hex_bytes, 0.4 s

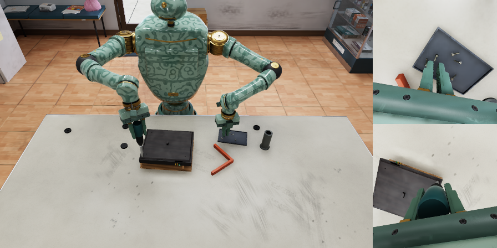R -197 775 782, 11 97 -23, -89 0 -46, 37. L 199 958 967, 0 100 0, 98 0 18, 8. Base. Camera 991, 0 68 74, 100 0 0

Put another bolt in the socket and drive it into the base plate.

803803810800800800FFC800800800800800800EAD800800800
